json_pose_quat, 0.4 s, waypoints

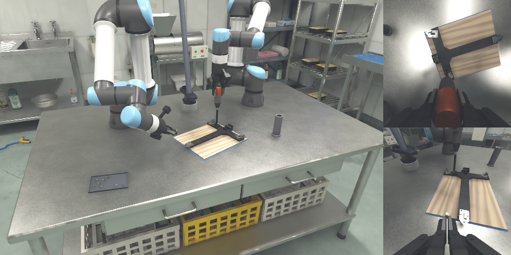R 413 -229 95, -40 70 -59, 87 50 0, 2. L 296 49 215, 0 0 -100, 0 -100 0, 35. Camera 1451 -522 700, -82 31 -48, 35 94 0
{"right": {"position": [0.413, -0.229, 0.095], "rotation": [0.393, -0.445, -0.772, -0.228], "gripper": 0.002}, "left": {"position": [0.296, 0.049, 0.215], "rotation": [0.001, -1.000, -0.001, 0.000], "gripper": 0.035}}

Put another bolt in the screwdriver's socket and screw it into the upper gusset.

{"right": {"gripper": 0.000}, "left": {"position": [0.297, 0.049, 0.219], "gripper": 0.000}}
